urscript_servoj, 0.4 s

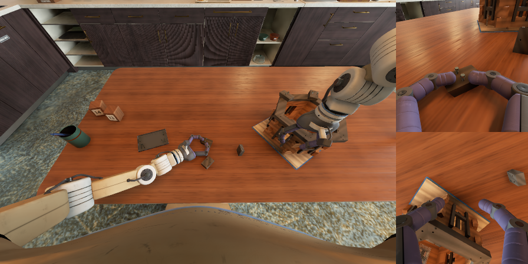R joints 124 51 -125 123 -72 12 89, 330 -340 171, 0 0 -100, 38 92 0, 48, tips 0 -33 146, 0 32 147. L joints 26 19 -76 77 14 6 124, 428 -39 23, 58 -79 -17, -81 -59 -1, 15, tips 0 16 130, 0 -16 131. Torso joints 483. Base. Head 0 55. Camera 94 -1 581, 57 0 -82, 0 -100 0
servoj([2.1700, 0.8952, -2.1844, 2.1431, -1.2576, 0.2138, 1.5620]) # right
rq_move(157) # right
set_thumb([0.000, -0.033, 0.146]) # right
set_index([0.000, 0.032, 0.147]) # right
servoj([0.4581, 0.3300, -1.3275, 1.3388, 0.2379, 0.1062, 2.1593]) # left
rq_move(224) # left
set_thumb([0.000, 0.016, 0.130]) # left
set_index([0.000, -0.016, 0.131]) # left
set_torso([0.483])
set_base([0.000, 0.000, 0.0000])
set_head([-0.0001, 0.9611])

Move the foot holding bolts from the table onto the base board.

servoj([2.1566, 0.8932, -2.1766, 2.1487, -1.2443, 0.2007, 1.6090]) # right
servoj([0.4508, 0.3637, -1.3255, 1.3969, 0.2371, 0.0825, 2.1555]) # left
rq_move(223) # left
set_base([0.000, 0.000, 0.0002])
set_head([0.0015, 0.9611])
